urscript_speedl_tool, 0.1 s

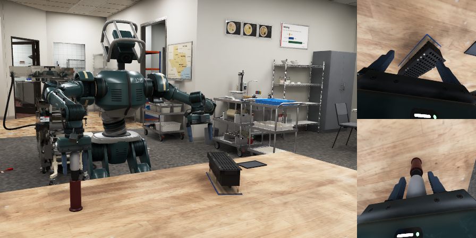R -369 351 1120, 0 100 0, -87 0 -50, 58. L 120 319 1579, 13 97 -22, 87 0 49, 110. Base. Camera 502, 0 14 99, 100 -2 0

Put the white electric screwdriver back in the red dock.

speedl(in_tool([0.000, 0.000, -0.009, 0.00, 0.00, 0.00]), a=5) # right
rq_move(121) # right
speedl(in_tool([0.000, 0.000, 0.000, 0.00, 0.00, 0.00]), a=5) # left
rq_move(1) # left
set_base([0.000, 0.000, 0.00])
